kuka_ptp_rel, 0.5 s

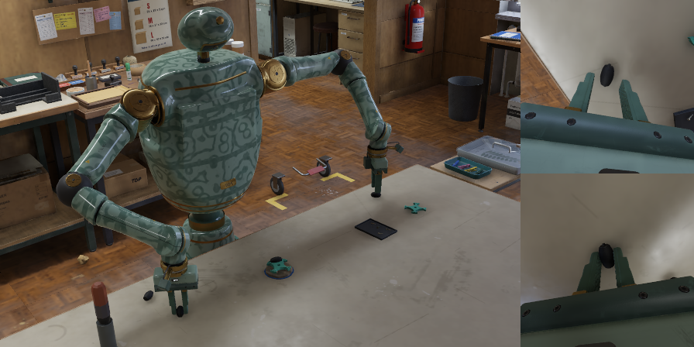R joints 50 61 -72 98 -139 83 -131, 419 -357 779, 0 0 -100, -57 -82 0, 20. L joints 29 92 -66 102 96 -55 -95, 291 531 803, 1 -1 -100, 84 -54 1, 38. Torso joints 339. Base. Camera 1682 -1003 1797, -73 54 -41, 61 79 -4

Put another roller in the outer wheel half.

R: PTP_REL {A1 0.04, A2 0.12, A3 0.00, A4 0.24, A5 -0.02, A6 0.10, A7 0.07}
R: GRIP(15.9)
L: PTP_REL {A1 -0.11, A2 -0.28, A3 -0.08, A4 -0.22, A5 -0.26, A6 0.19, A7 0.03}
